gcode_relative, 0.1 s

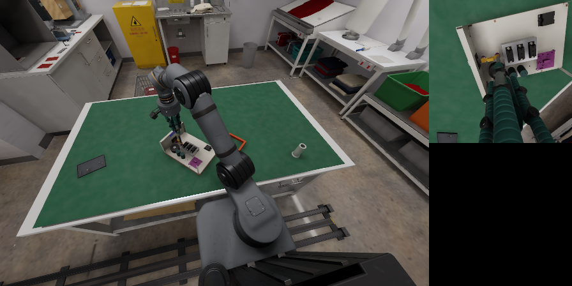R 593 239 172, 0 -1 -100, -26 -96 1, 30. Base. Camera 12 153 772, 58 -13 -80, -22 -98 0

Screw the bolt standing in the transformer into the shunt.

G91 G1 X0.0 Y0.0 Z-1.0 A0.0 B0.0 C0.0 S1.2
